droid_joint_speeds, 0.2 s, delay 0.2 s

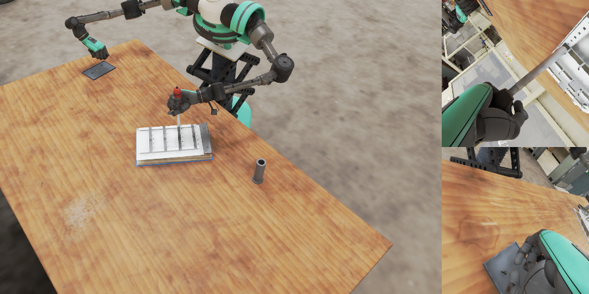R joints 75 47 -42 51 93 -113 -116, 545 -395 39, 4 2 -100, -46 89 0, 2, tips 17 34 106, 18 59 108, 6 43 74, -10 41 66, -21 39 60. L joints 66 68 -56 97 126 -16 -145, 693 267 166, 99 -1 -11, 2 99 16, 0, tips 35 -64 103, 20 -38 67, 6 -36 68, -9 -32 63, -22 -31 61. Torso joints 153. Base. Camera 1405 1048 1115, -55 -39 -74, -63 77 6

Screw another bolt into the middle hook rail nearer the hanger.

[0.00, 0.00, 0.00, 0.00, 0.00, 0.00, 0.00, 0.98, 0.000, 0.000, 0.000, 0.000, 0.000, 0.000, 0.000, 0.000, 0.000, 0.000, 0.000, 0.000, 0.000, 0.000, 0.000, 0.05, -0.03, -0.03, -0.03, -0.05, 0.00, 0.05, 1.00, 0.000, 0.000, 0.000, 0.000, 0.000, 0.000, 0.000, 0.000, 0.000, 0.000, 0.000, 0.000, 0.000, -0.005, 0.004, 0.000, 0.000, 0.000, 0.00]
